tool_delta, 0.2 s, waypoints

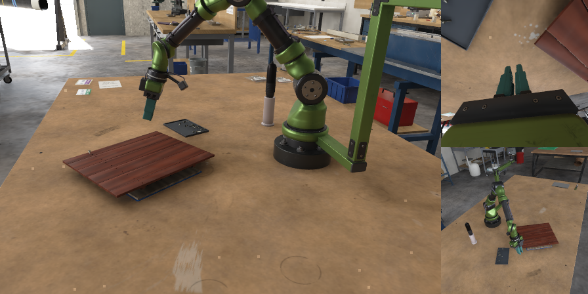R -229 386 1143, -27 96 -1, 2 -1 -100, 11. Camera 459, 1 40 92, 100 -2 0

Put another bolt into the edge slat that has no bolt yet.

R557426499459472405500
